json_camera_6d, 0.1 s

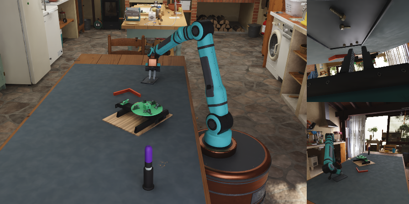R -11 -176 2272, -7 88 -46, 100 5 -6, 20. Base. Camera 846, 1 -90 -43
{"arm": {"position": [-0.011, -0.176, 2.272], "rotation": [0.031, 0.463, 0.886, 0.997, 0.049, -0.061], "gripper": 0.020}, "base": [0.000, 0.000, 0.000]}

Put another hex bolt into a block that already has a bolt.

{"arm": {"position": [-0.010, -0.171, 2.274], "rotation": [0.043, 0.464, 0.885, 0.995, 0.056, -0.077], "gripper": 0.012}, "base": [0.000, 0.000, 0.000]}
